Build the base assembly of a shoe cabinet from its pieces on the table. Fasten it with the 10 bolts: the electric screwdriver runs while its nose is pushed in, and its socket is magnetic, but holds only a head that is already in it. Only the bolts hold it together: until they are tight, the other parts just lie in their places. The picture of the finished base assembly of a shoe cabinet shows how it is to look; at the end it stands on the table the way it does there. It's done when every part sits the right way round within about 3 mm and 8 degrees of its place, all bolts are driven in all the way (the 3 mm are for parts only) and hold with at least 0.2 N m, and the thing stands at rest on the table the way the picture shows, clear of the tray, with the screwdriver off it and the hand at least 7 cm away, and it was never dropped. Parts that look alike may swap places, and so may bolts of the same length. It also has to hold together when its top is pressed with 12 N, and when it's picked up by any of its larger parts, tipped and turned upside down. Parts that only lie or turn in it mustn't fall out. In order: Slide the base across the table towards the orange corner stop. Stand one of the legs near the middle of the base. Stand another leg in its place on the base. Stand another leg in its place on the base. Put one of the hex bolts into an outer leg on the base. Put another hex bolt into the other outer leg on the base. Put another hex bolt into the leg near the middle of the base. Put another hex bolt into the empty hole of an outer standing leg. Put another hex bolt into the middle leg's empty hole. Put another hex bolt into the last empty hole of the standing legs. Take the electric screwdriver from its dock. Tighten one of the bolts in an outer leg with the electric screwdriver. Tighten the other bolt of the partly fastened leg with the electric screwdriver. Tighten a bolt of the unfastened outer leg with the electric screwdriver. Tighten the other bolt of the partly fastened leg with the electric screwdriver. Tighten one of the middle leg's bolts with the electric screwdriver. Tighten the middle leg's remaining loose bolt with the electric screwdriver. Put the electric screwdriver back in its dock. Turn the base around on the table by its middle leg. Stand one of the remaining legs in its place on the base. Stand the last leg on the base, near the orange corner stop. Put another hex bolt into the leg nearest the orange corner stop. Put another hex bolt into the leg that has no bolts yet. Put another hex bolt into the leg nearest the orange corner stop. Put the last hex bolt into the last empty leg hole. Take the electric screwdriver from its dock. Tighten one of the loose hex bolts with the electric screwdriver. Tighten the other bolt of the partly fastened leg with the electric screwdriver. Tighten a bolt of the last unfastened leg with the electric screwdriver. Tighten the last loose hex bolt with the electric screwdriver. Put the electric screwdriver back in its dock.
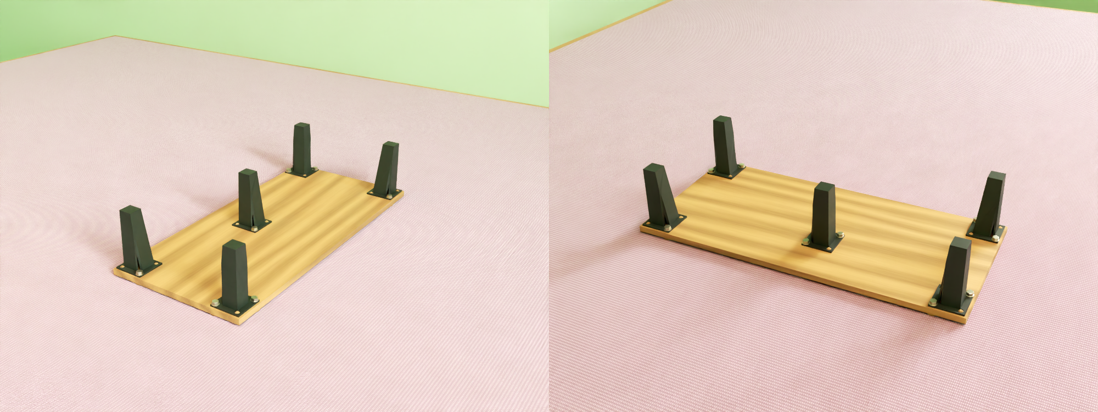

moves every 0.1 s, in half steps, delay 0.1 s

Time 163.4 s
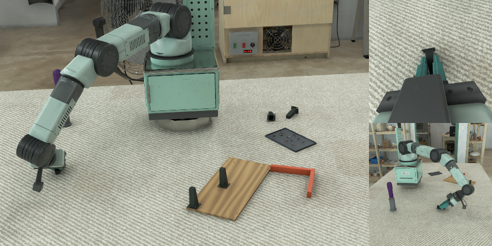C524 R387701624503564577600499497015e426616631

R507448497499494494500
R514460492499488486500
R522480490500480478500
R529496489499476473500
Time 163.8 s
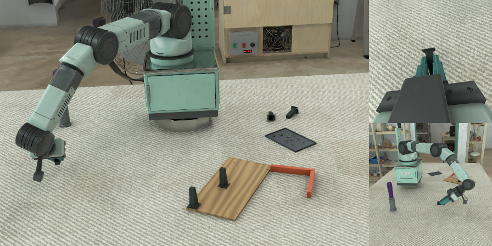C524 R389693623503565576600494501015e427606631

R531500486499474471500
R531500486500474469500
R533502488500472469500
R531500487497474471500
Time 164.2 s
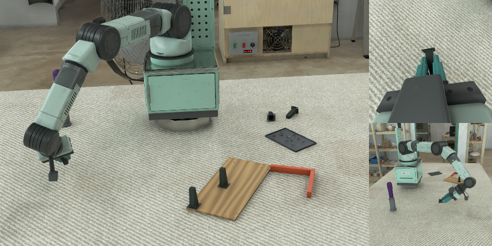C524 R395692620502565576595475519015e429604629

R531500487497474471500e502490500
R531500487500474469500
R530500489500474469500
R530500489499474471500
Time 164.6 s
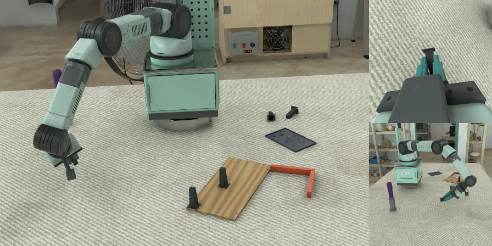C524 R401692618501566576582456537015e430602629

R531500487499472471500
R530500489499472471500
R530500489500474469500
R529500489502474470500
